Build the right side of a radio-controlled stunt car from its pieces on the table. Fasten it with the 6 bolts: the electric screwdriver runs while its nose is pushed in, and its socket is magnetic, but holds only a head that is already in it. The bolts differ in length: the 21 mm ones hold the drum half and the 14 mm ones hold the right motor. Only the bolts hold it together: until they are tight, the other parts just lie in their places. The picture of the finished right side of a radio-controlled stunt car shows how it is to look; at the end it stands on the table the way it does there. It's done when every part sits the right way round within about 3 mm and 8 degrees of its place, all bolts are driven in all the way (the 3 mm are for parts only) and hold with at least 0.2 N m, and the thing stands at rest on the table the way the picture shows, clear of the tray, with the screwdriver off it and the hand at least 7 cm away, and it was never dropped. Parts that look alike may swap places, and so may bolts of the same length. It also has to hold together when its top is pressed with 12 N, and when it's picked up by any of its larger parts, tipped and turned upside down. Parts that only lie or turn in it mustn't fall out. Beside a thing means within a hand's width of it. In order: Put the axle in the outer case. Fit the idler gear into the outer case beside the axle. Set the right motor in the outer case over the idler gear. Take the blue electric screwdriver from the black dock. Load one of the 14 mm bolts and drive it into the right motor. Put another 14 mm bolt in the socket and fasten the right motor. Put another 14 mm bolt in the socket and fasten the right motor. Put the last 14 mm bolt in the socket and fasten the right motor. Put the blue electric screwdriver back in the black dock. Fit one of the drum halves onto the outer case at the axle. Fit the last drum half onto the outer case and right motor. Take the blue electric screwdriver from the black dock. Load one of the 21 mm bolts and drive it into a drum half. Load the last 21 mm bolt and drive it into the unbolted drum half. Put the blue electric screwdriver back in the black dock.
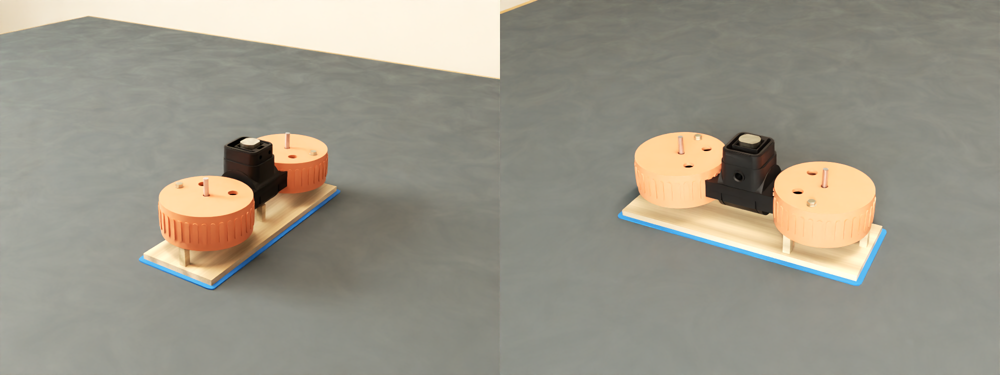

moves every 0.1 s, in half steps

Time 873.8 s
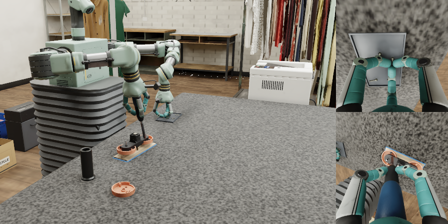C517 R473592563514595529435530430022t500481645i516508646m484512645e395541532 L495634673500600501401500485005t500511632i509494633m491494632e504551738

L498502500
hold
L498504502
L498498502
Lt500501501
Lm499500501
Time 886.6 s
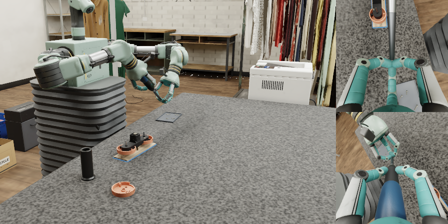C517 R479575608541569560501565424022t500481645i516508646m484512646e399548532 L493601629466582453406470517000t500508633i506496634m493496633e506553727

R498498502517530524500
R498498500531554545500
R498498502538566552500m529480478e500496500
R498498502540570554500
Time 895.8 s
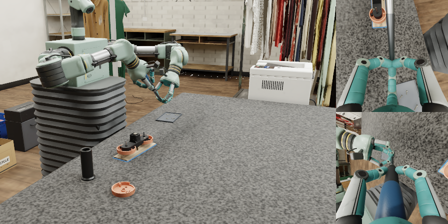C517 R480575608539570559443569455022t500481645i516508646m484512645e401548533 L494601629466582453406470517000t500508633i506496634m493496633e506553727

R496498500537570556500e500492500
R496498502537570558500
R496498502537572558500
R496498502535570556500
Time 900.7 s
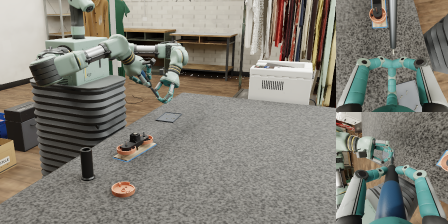C517 R477570604540570559442569457022t500481645i516508646m484512645e397546531 L493601629466582453406471517000t500506633i506498632m493496633e506553727

hold
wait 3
R496492498 L499500506502500498500t500497498i496501497m505503496
R491486491498498500500 L499504512504500496500t500502499i500499499m501500498
R485480474490494503500 L503512526507502491500t500506500i505496500m496498499
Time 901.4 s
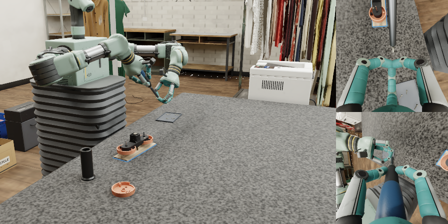C517 R476569603539570559442569456022t500481645i516508646m484512645e396546531 L494601630467582454406471517000t500508633i506497632m493496633e506552727

R480478450479488508500 L506522540513502486500t500508500i507495500m494497499
R477482424463480514500 L511536559520504482500m495497500
R477488400448468522500 L513548579528506477500
R477498382435458530500 L515556593533508472500
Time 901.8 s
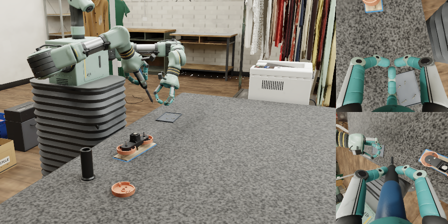C517 R473568591528583548444555438022t500481645i516508646m484512645e396540532 L495607639474590464404479517013t500514633i513493632m488493632e506550730

R478506374428450538500 L513562601537508470500
R479514372428446542500 L514566603539508467500
R478522374431446546500 L514570603539508469500
R479532384441450545500 L513568597537508472500
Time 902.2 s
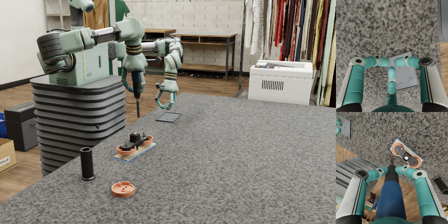C517 R470571573503597522455521413022t500481645i516508646m484512645e403526537 L498617653487597481402490517013t500515633i513493632m488493633e505546734

R481544402452458540500 L512560585533508474500
R486554429465468530500 L508546570528506479500
R489562457478480519500 L506532550520504484500
R492556481487490510500 L504518532513502490500
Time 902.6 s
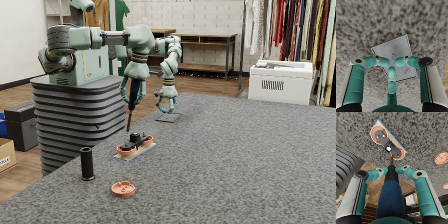C517 R467581559482598499472494404022t500481645i516508645m484512645e409521541 L500626666499600498402499520013t500515633i513493632m488493633e505545734

R495544493 L502508518
R496526498
R496512500
hold
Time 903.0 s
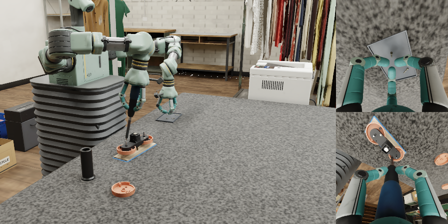C517 R466585558481598497473492404022t500481645i516508645m484512645e410524540 L500627667500600500402500520013t500515633i513493632m488493633e505545734

Ri471485480
hold
R498496502
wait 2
R498496502
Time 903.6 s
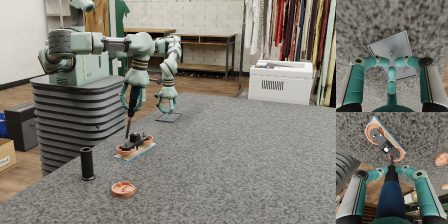C517 R466586558481598497473492404022t500481645i516508646m484512645e409524540 L501627667500600500402500520013t500515633i513493632m488493633e505545734

hold
hold
hold
hold
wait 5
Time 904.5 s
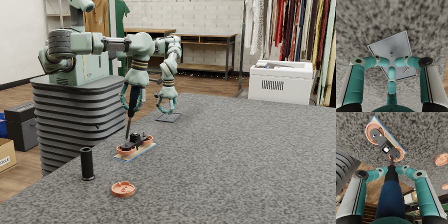C517 R466586558481598497473492404022t500481645i516508646m484512645e409524540 L500627667500600500402500520013t500515633i513493632m488493633e505545734

hold
hold
hold
hold
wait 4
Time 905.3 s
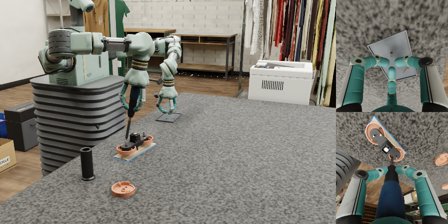C517 R466586558481598497473492404022t500481645i516508646m484512645e409524540 L500627667500600500402500520013t500515633i513493632m488493633e505545734

hold
hold
hold
hold
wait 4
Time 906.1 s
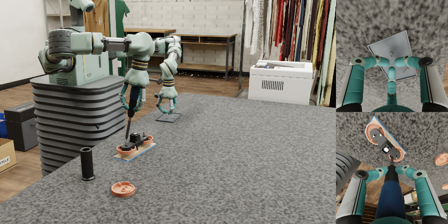C517 R466586558481598497473492404022t500481645i516508646m484512645e409524540 L500627667500600500402500520013t500515633i513493632m488493633e505545734

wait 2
R498496502
R496502502
R494506503
R494510503
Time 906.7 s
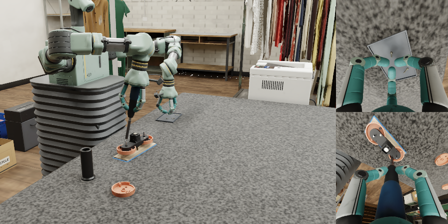C517 R466586558481598497473492404022t500481645i516508646m484512645e409525540 L501627667500600500402500520013t500515633i513493632m488493633e505545734

R494510503
R496508502
hold
R498500500
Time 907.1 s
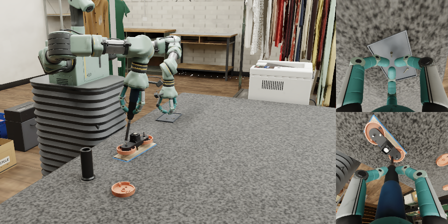C517 R466588558481598497473492404022t500481645i516508645m484512645e409526540 L500627667500600500402500520013t500515633i513493632m488493633e505545734

R498500500
R498500502
R498498502
hold
R500496502
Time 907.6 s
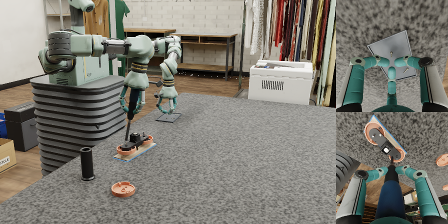C517 R466588558481598497473492404022t500481645i516508645m484512645e409526540 L501627667500600500402500520013t500515633i513493632m488493633e505545734

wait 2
R500496502
hold
R500496504
hold
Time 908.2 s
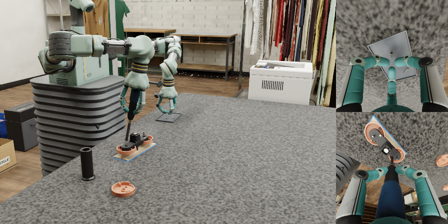C517 R466589558481598497473492404022t500481645i516508646m484512645e410526540 L500627667500600500402500520013t500515633i513493632m488493633e505545734

R502496504
R500496502
R494496501502500496500
R488496499501500492500
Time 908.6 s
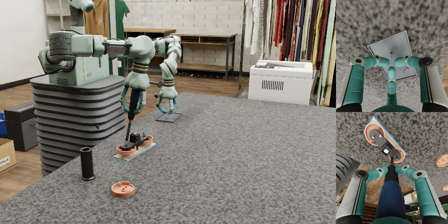C517 R467589558481598497473492404022t500481645i516508646m484512645e410526540 L501627667500600500402500520013t500515633i513493632m488493633e505545734

R484496498503500488500
R482496498503500488500
R482496498503500488500
R482496498503500488500
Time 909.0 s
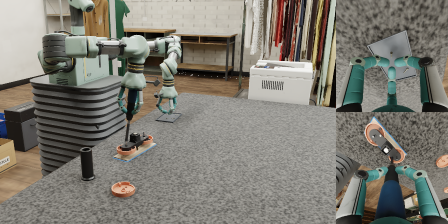C517 R464589558487599498473494404022t500481645i516508646m484512645e405527537 L500627667500600500402500520013t500515633i513493632m488493633e505545734

R482496498503500488500
R482496498503500488500
R482496498503500488500
R482498498503500488500
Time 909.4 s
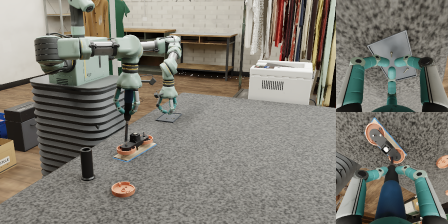C517 R462589557493600499473497404022t500481645i516508646m484512645e399529535 L500627667500600500402500520013t500515633i513493632m488493633e505545734

R482498498503500488500
R482498498503500488500
R482498498503500490500
R486500500503500492500
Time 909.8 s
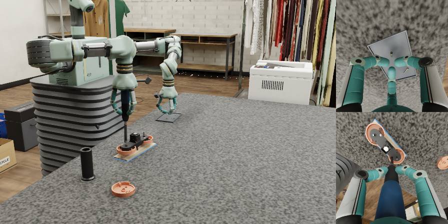C517 R460589557500600501473501404022t500481645i516508646m484512645e393531532 L500627667500600500402500520013t500515633i513493632m488493633e505545734

R490502501
R496504500
R498504502
R498502502
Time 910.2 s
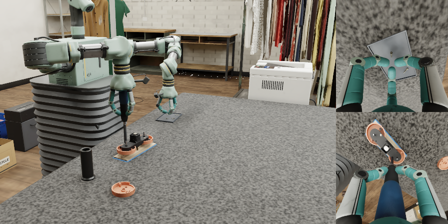C517 R459590557502600502473502404022t500481645i516508645m484512645e391532532 L500627667500600500402500520013t500515633i513493632m488493633e505545734

R498498502i472484480
R498496502
hold
hold
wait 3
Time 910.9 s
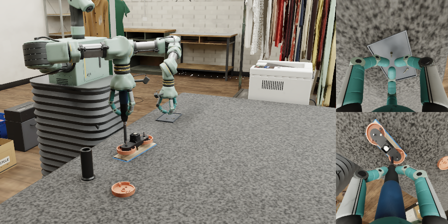C517 R459590557502600502473502404022t500481645i516508645m484512645e391532532 L500627667500600500402500520013t500515633i513493632m488493633e505545734

hold
hold
Ri471485480
hold
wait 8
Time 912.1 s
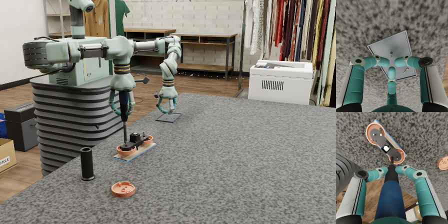C517 R459590557502600502473502404022t500481645i516508645m484512645e391532532 L500627667500600500402500520013t500515633i513493632m488493633e505545734

hold
hold
hold
hold
hold
Rm528478477
hold
hold
Rm528478478
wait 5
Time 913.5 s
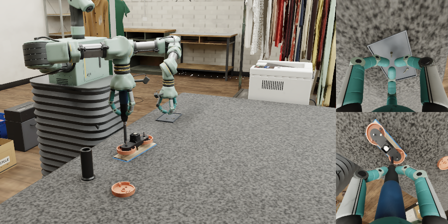C517 R459590557502600502473502404022t500481645i516508645m484512645e391532532 L500627667500600500402500520013t500515633i513493632m488493633e505545734

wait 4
R498500502
R498506502
R500512502
R500516502
R500520502
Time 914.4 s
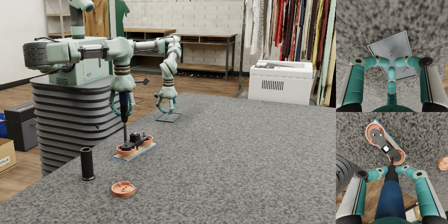C517 R459591557502600502473502404022t500481645i516508645m484512645e391532532 L500627667500600500402500520013t500515633i513493632m488493633e505545734

R498522500
R498526500
R498530500i471484478m529480479
R498532500
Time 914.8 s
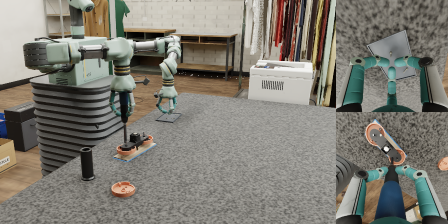C517 R459591557502600501473502404022t500482645i516508645m484513645e392533532 L500627668500600500402500520013t500515633i513493632m488493633e505545734

R498534498i471484479
R498536498
Rt500523487
R498536498
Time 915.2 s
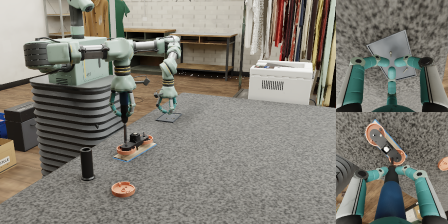C517 R459591557502600501473501404022t500482645i516508645m484513645e392533532 L500627668500600500402500520013t500515633i513493632m488493633e505545734

hold
R498538496
hold
hold
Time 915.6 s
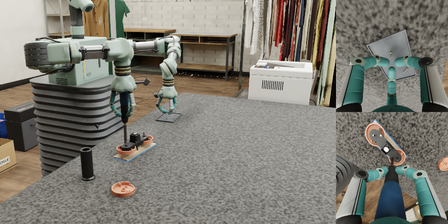C517 R459591557502600501473501404022t500482645i515508645m484513645e393533532 L500627668500600500402500520013t500515633i513493632m488493633e505545734

hold
hold
R496538496
hold
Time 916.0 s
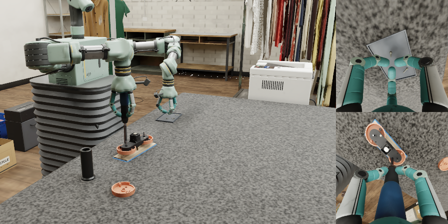C517 R459592557501600501473501404022t500482645i515508645m484513645e393533532 L500627668500600500402500520013t500515633i513493632m488493633e505545734

hold
hold
hold
hold
